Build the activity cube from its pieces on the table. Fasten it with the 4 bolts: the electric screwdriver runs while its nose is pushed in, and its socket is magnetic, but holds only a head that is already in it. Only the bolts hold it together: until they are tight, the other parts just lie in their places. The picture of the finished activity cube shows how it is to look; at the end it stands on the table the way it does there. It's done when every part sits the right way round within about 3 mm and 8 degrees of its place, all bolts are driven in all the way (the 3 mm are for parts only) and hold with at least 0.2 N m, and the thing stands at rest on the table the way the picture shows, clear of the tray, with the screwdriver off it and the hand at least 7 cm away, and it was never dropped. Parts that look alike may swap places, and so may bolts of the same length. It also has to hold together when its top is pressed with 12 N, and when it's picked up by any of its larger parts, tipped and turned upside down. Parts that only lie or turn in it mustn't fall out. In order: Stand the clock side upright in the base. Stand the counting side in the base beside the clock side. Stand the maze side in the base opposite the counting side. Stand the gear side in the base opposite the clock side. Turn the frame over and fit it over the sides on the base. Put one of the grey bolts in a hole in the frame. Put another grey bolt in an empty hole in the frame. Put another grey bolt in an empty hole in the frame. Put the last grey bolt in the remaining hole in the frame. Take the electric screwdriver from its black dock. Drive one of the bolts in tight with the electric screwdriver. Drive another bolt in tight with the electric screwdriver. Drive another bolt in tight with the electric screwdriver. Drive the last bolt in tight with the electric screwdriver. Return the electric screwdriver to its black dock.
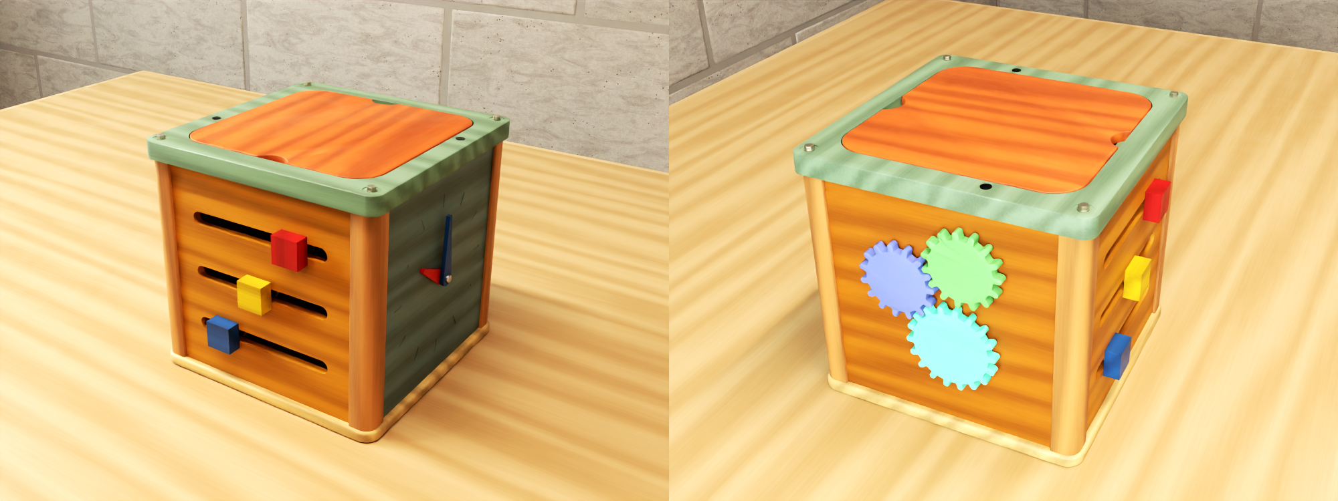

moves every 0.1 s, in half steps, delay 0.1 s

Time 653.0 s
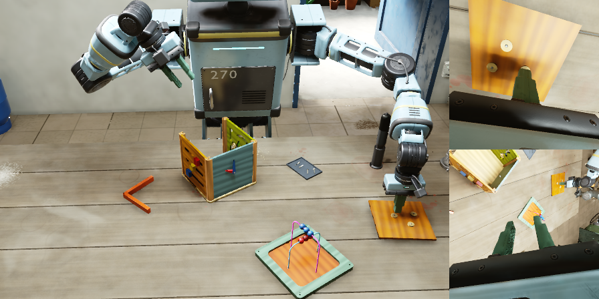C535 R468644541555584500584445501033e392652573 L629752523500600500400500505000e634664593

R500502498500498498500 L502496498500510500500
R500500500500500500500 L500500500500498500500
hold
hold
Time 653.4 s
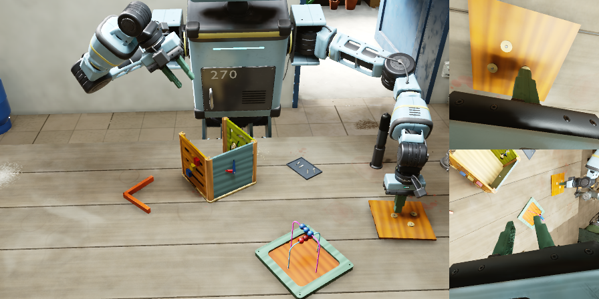C535 R468644541555584500584445501033e392652573 L629752523500600500400500505000e634664593

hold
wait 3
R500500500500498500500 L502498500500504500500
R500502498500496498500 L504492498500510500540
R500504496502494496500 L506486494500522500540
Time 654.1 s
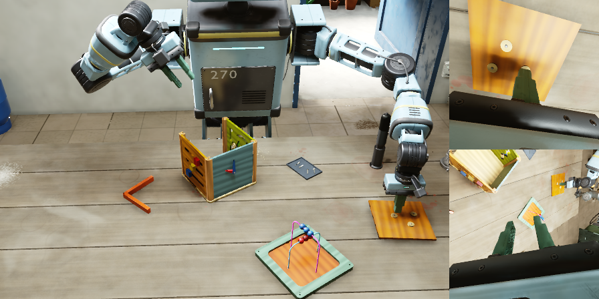C535 R468644541555584501584445502033e392652573 L630752523500600500400500507000e635665593

R498504496502490494500 L508480490500534500540
R498506494502484492500e498508502 L512474488500546500540
R496508494502482490500e494502506 L514468488500554500540
R494508492502482490500 L514470488500556500540
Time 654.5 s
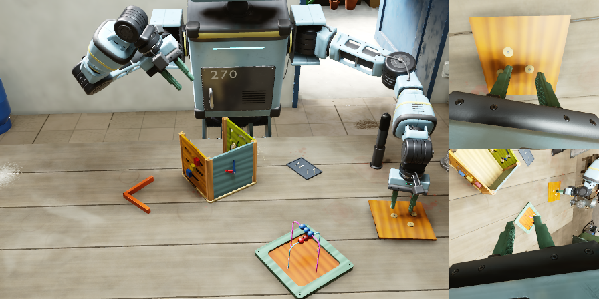C535 R468646540559581507580441508033e392653573 L632747521500600500406500535049e635663593

R494508492502482490500 L514476488500552500539
R496508492502482490500 L510494490500544500500
R498506492502482488500 L508514492500532500500
R498506494502482488500e502510496 L504532496500518500500
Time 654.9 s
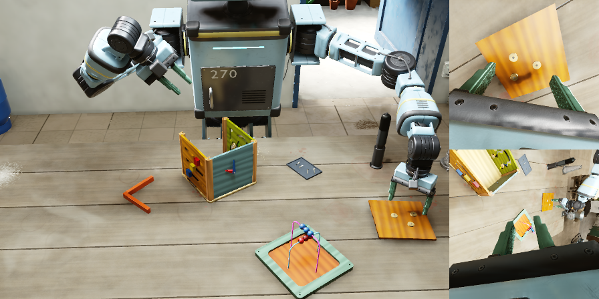C535 R467647538563575517573434518033e393655573 L634744519500600500425500566095e634662592

R496506494502486490500 L502540498500508500500e488516488
R496504496500490494500 L500536500
R498500498498492496500 L500522498
R500506498502496498500 L500520502
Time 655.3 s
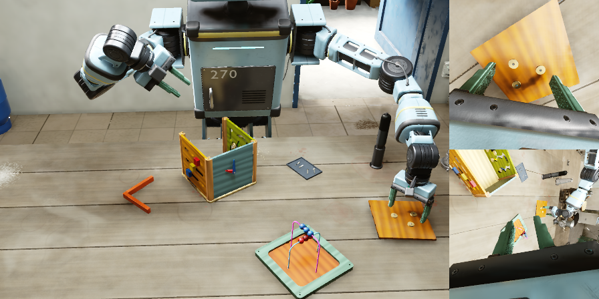C535 R466648537566571524567430525033e393657572 L635751519500600500429500571095e631666590

hold
hold
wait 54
L500502500
L498504502
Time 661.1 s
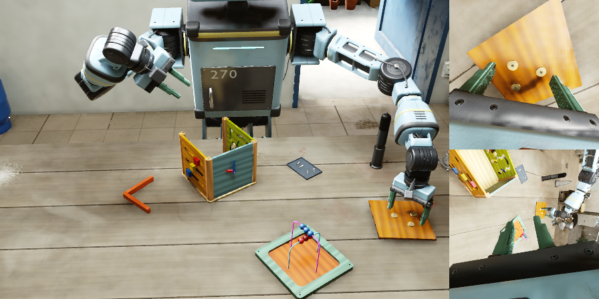C535 R466648537566570525566429525033e394657572 L635753519500600500429500570095e631667589

L496510502
L496516504500502500500
L496520504
L496520502
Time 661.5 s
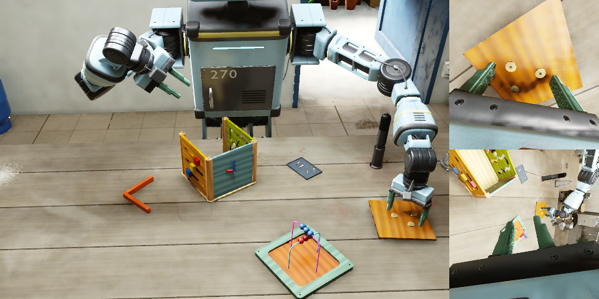C535 R466648537566570525566429525033e394657572 L634755519500600500429500571095e631668589

L498518500
L500512500
L500508502
L500506500
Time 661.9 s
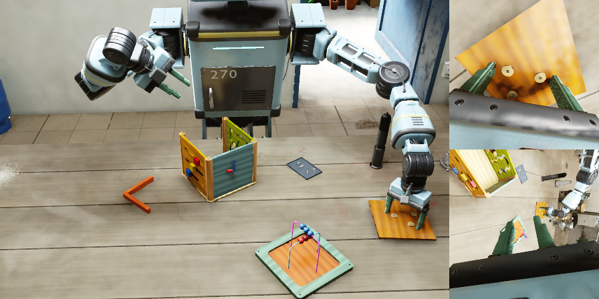C535 R466648537566570525566429525033e394657572 L634758519500600500430500571095e630670589

hold
hold
hold
L500504500500500500460
L500504500500500500460
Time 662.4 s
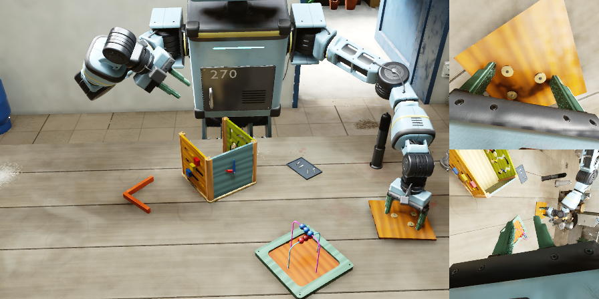C535 R466648537566570525566429525033e394657572 L634759520500600500430500571095e629670589

L500504500500500500460
L500504500500500500460
L500504500500500502490
L500504500500500500490
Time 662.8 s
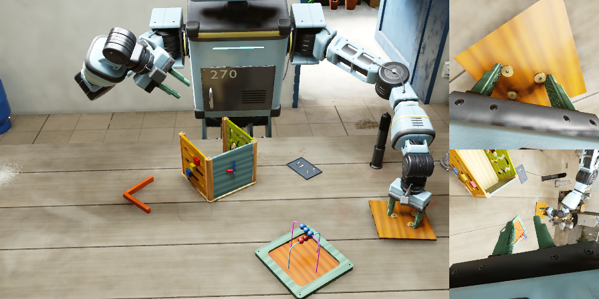C535 R466648537566570525566429525033e394657572 L634759519500600500430500571076e629670588

L500504500500500500490
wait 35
L500502502
L500500502
L502492500
L502482500
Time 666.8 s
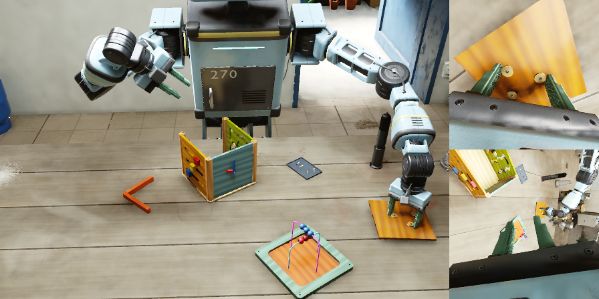C535 R466648537566570525566429525033e394657572 L634759520500600500430500571076e630670589

L500474500
L500474502
L500478500
L500482498
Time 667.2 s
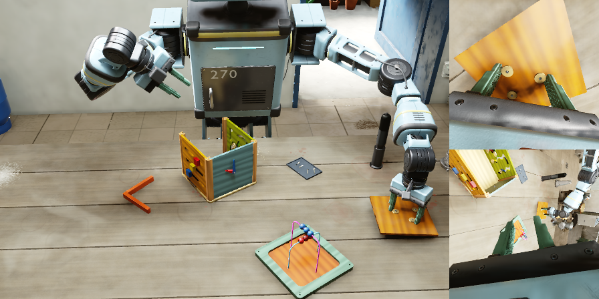C535 R466648537566570525566429525033e394657572 L634754520500600500430500571076e631668590

L500490500
hold
hold
hold
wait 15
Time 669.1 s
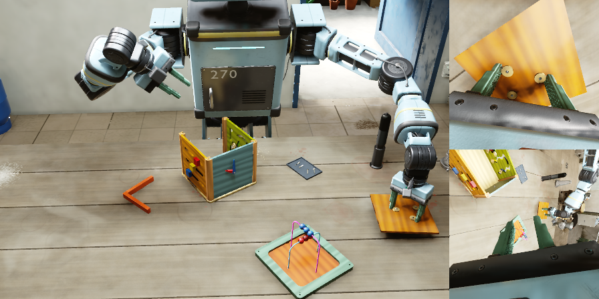C535 R466648537566570525566429525033e394657572 L634752520500600500430500571076e632667590

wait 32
L500498500
L500494500
L500488498
L498476498
L494466500500502502500
L486456502498508502500e514472510
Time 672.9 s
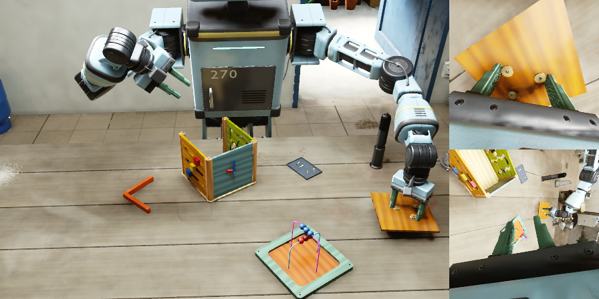C535 R466648537566570525566429525033e394657572 L634750519500600500430500571076e632666591

L476452506498516504500
L460454507498522506500
L446462509496528508500
L438466507494534508500
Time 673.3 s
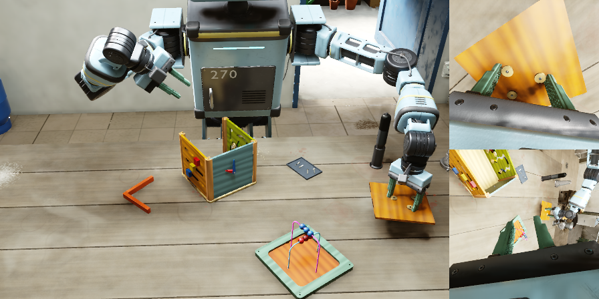C535 R466648537566570525566429525033e394657572 L628740520497600498438499578076e636660594

L438470509494536508500
L436472509494536510500
L436470509494536510500
L436470511492536508500e504486504
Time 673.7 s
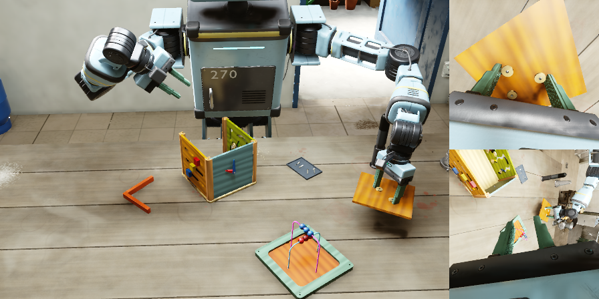C535 R466648537566570525566429525033e394657572 L615733522490599495461500592076e638658597

L436470511492536508500
L434472511492536508500
L436472509490536508500
L436470507488536508500
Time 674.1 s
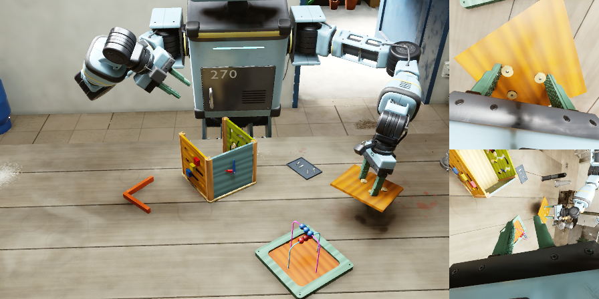C535 R466648537566570525566429525033e394657572 L600727524482598493487505599076e639656598

L438468509490534508500
L438468511488534508500
L436468511488536506500e498490496
L436468509486534506500
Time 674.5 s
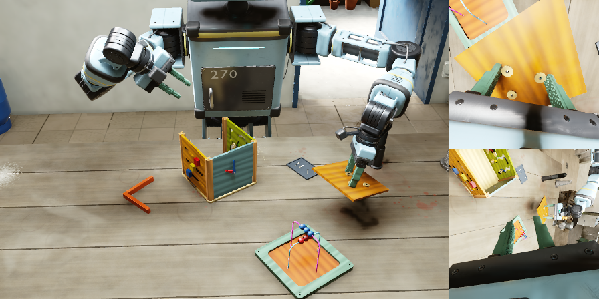C535 R466648537566570525566429525033e394657572 L586720526475596490514514598076e639656598

L436466509486534506500
L438466509486534506500
L436468509484534506500
L438470505484534506500e490490486
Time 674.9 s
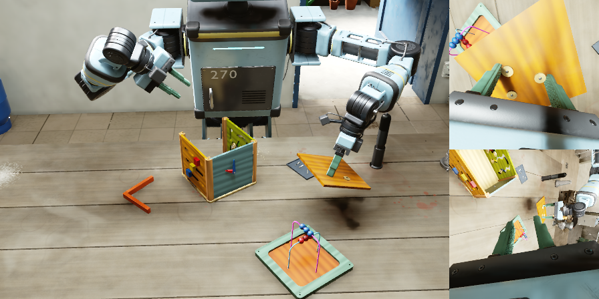C535 R466648537566570525566429525033e394657572 L572713528468594487538525589076e637654596

L438470505484534506500
L438468505484534506500
L436468507482534504500
L436468509480532504500
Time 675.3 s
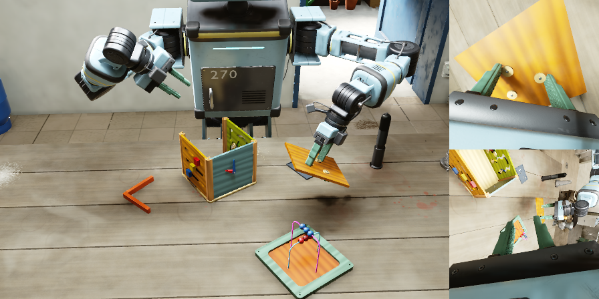C535 R466648537566570525566429525033e394657572 L559706529461591485558537572076e635653592

L438466511480532506500
L438468511480532504500e484490482
L438470509480530504500
L436468509480530504500
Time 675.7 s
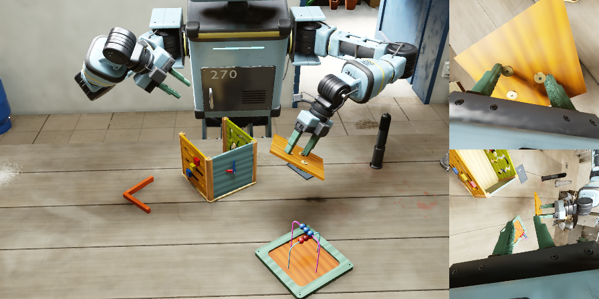C535 R466648537566571525566429525033e394657572 L545699531454587482572548549076e631652588

L436468511478530504500
L436466509478530504500
L436468507478530504500e473488473
L436468509476530502500
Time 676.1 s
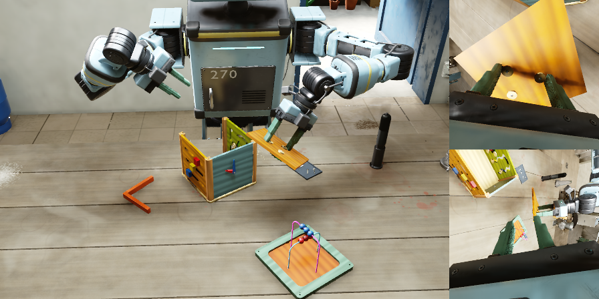C535 R466648537566571525566429525033e394657572 L530693533448583479580556523076e626651582

L438468509476530502500
L438466509476530502500
L438468509474528503500
L438468509474526503500
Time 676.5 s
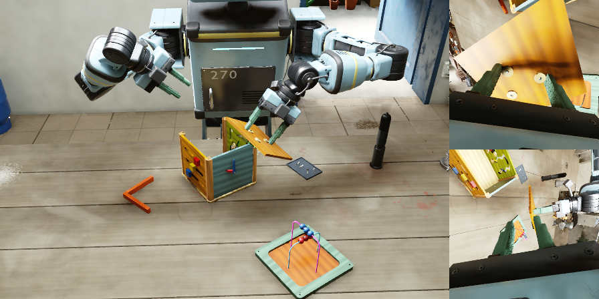C535 R466648537566571525566429525033e394658572 L516686535442578478581558494076e619648577

L440470509474526501500e466484477
L446472507476524502500
L452476507480520500500
L464482505486514502500
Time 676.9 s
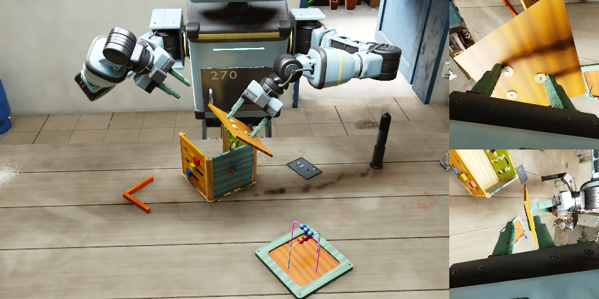C535 R466649537566571525566429525033e394658571 L504680537437573475577556469076e612646572

L478488504490510502500
L490494502
L496496502498502500500
hold
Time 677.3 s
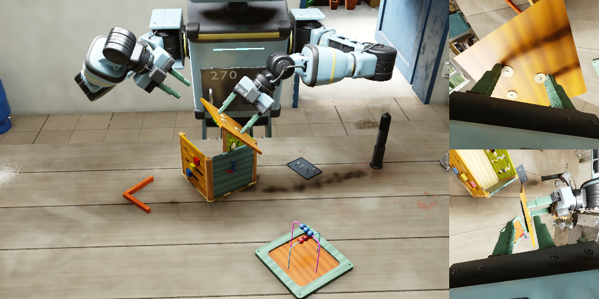C535 R466648537566570525566429525033e394658572 L497676538434571474573553456076e608645570

hold
L502500500
hold
hold
hold
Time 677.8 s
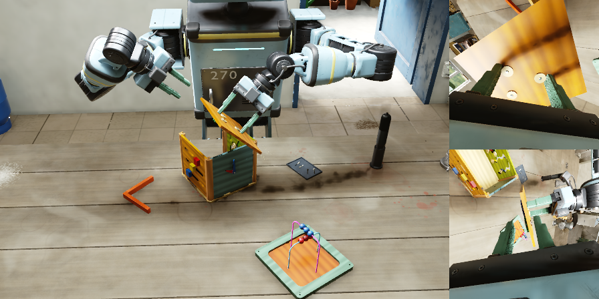C535 R466648537566570525566429525033e394658572 L498676538434571474573552456076e609645570

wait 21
R504504500
R508508502
R516516506
R526526511
R534534511498500498500
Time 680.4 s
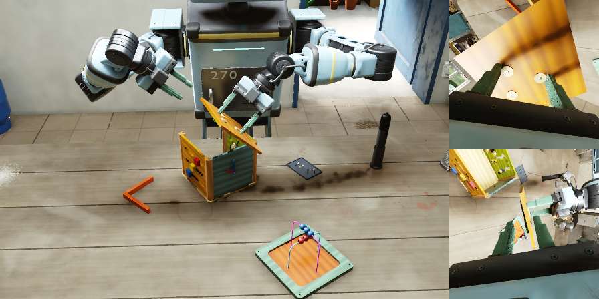C535 R467650537566571525566429525033e394659572 L498676538434571474573552456076e609645570

R538538513
R538538513
R536536513
R532534513
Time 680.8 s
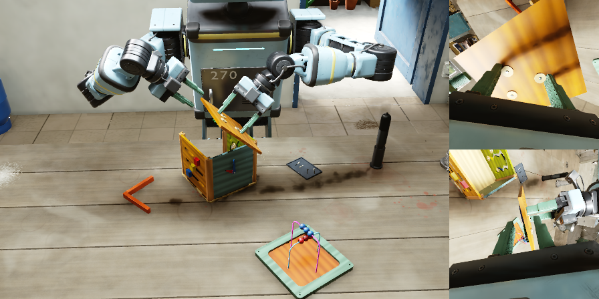C535 R476658540567570525565429525033e395664571 L498676538434571474573552456076e609645570

R528530513
R524524508
R520520506
R514514504
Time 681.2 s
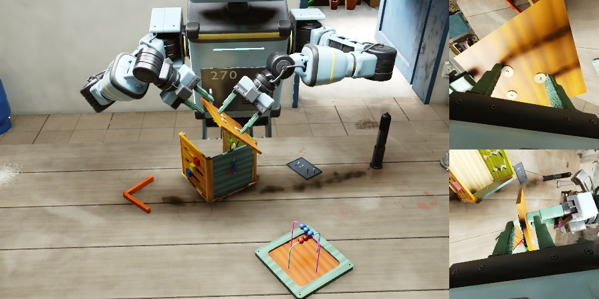C535 R482665542567570525565429525033e396668571 L498676538434571474573552456076e609645570

R508510502
hold
hold
R500500500500500500466
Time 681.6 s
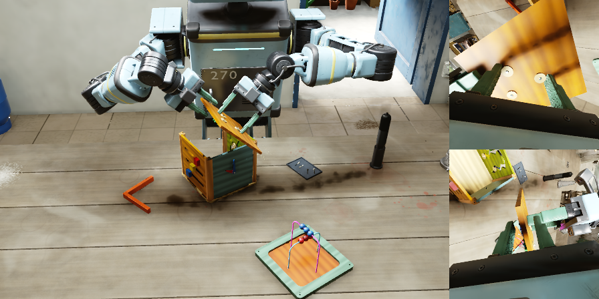C535 R484667543567570525565429525033e397670571 L498676538434571474573552456076e609645570

hold
hold
hold
hold
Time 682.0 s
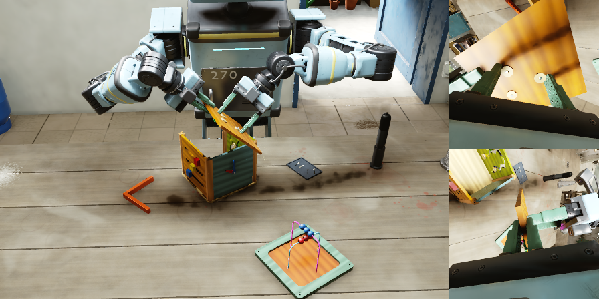C535 R484667543567570525565429525007e397670571 L498676538434571474573552456076e608645570

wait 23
L500500500500500500514
L500500500500500500511
hold
hold
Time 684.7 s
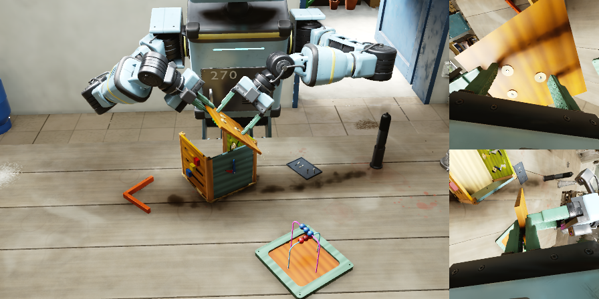C535 R484667543567570525566429525007e397670571 L497676538434571474573552456087e608645570

hold
L500498500
L502496502
L510488504
L518480508
L528468513
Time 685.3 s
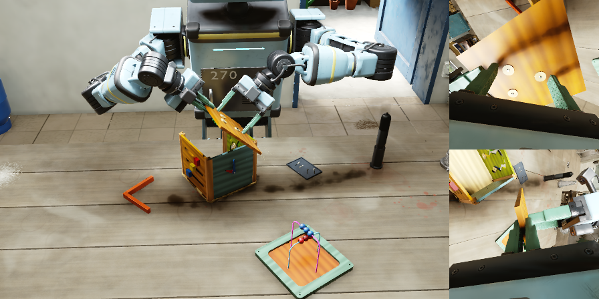C535 R484667543567570525566429525007e397670571 L498675538434571474573552456087e609645570

L538460515
L550460511
L558462505e543486535
L566470493
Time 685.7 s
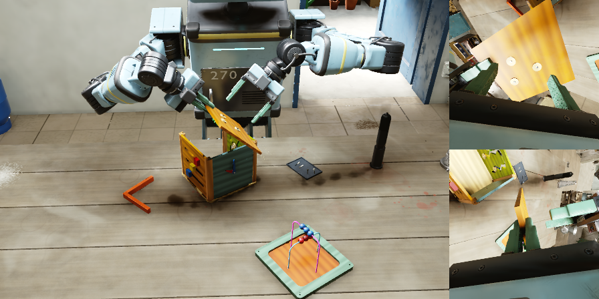C535 R484667543567570525566429525007e397670571 L507667541434571474573552456087e616642575

L574480482
L581492470
L581494460
L573500459e531510531
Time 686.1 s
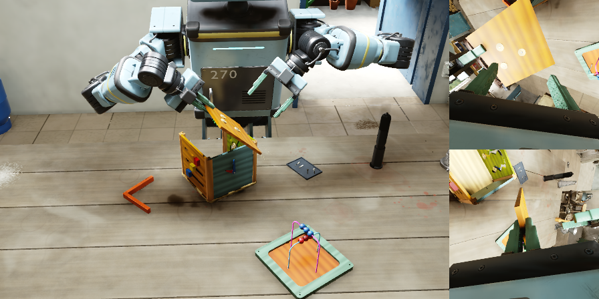C535 R484667543567570525566429525007e397669571 L523662537434571474573552456087e626643583

L563502465
L546500477
L530500485
L514500492
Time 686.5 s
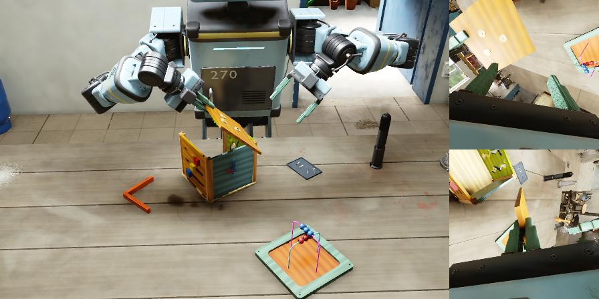C535 R484667543567570525566429525007e397669571 L536662530434571475573552456087e632645589

hold
hold
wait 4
B499499500
B490495500
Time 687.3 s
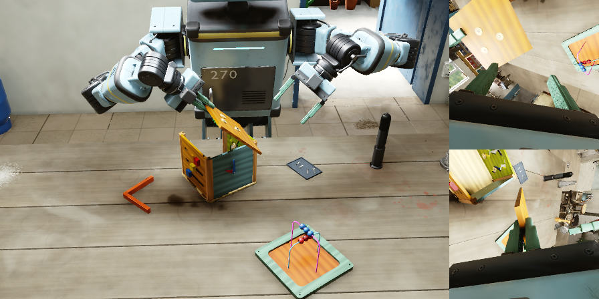C535 R484667543567570525566429525007e397669571 L538662529434571474573552456087e632646589

B476489500
L496496508 B464483500
B456480500
B455480500
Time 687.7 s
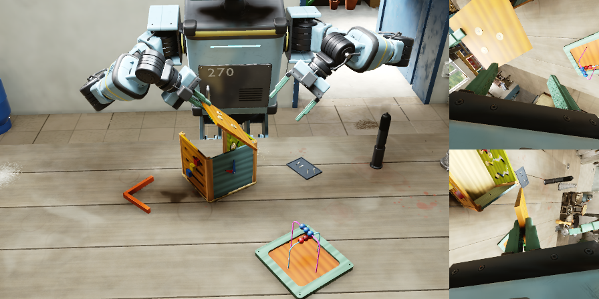C535 R480668551566570525566429525007e393669580 L534663537434571475573553456087e628646598

B462483501
B476488501
hold
hold
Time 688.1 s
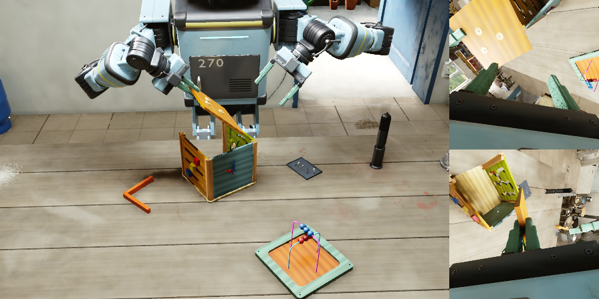C535 R472667569567570524566429526007e385669596 L526662555434571474573552456087e620646614

hold
hold
hold
hold
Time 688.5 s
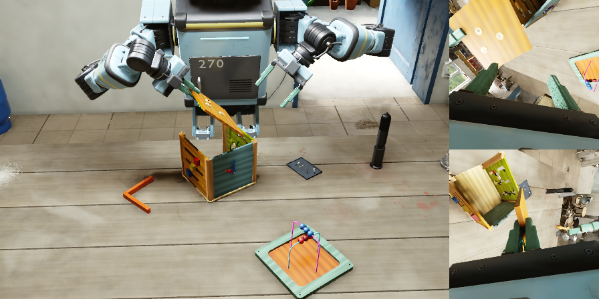C535 R472668567566570525566429525007e385669596 L527663553434571474573552456087e620646614

hold
R502500498
hold
hold
